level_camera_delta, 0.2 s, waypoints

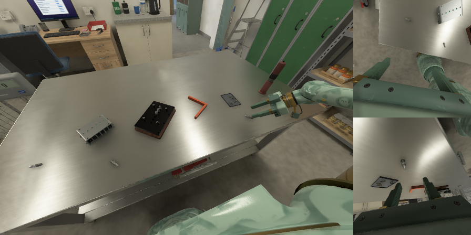R 400 442 415, -64 73 21, -31 1 -95, 56. L -475 159 34, 0 100 0, 94 0 34, 110. Base. Head -20 50. Camera 511, 0 77 64, 100 0 0

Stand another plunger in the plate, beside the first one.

R507501501501503503500 L500500500 B500500500
